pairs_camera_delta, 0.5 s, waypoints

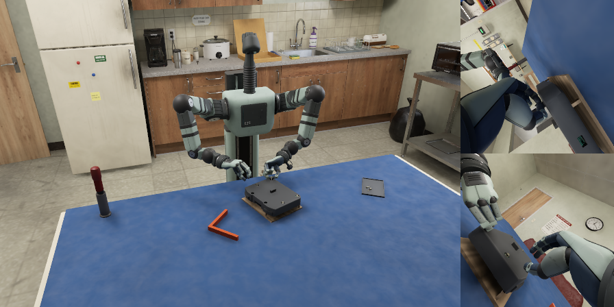R 70 104 1481, 59 81 -4, 57 -46 -68, 18, tips 13 24 105, 20 55 105, 5 54 106, -8 34 56. L 187 116 1533, -7 77 -64, 100 1 -9, 0, tips 15 -33 90, 16 -45 91, 6 -37 58, -9 -34 51. Base. Camera 1615, -3 -90 -44

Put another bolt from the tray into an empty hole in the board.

R: position x=+0 y=+0 z=+0 rotation rx=-0.1 ry=+0.5 rz=+0.3 grip=-1 thumb thumb_x=+0 thumb_y=+0 thumb_z=+0 index index_x=+0 index_y=+0 index_z=+0 middle middle_x=+0 middle_y=+1 middle_z=+0 ring ring_x=+0 ring_y=+0 ring_z=+0 | L: position x=+0 y=-1 z=+2 rotation rx=-3.2 ry=+0.1 rz=+0.1 thumb thumb_x=+0 thumb_y=+1 thumb_z=+0 index index_x=+0 index_y=-1 index_z=+0 middle middle_x=+0 middle_y=+0 middle_z=-1 ring ring_x=+0 ring_y=+0 ring_z=+0 | base forward=-1 left=+0 turn_left=+0.0
